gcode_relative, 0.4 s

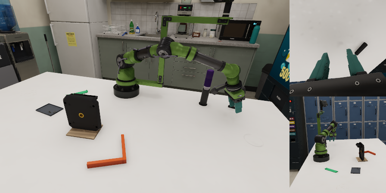R 85 632 56, -19 35 -92, -94 -33 7, 44. Camera 877 353 468, -86 -22 -47, -26 96 3

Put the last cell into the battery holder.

G91 G1 X-58.6 Y17.0 Z-8.8
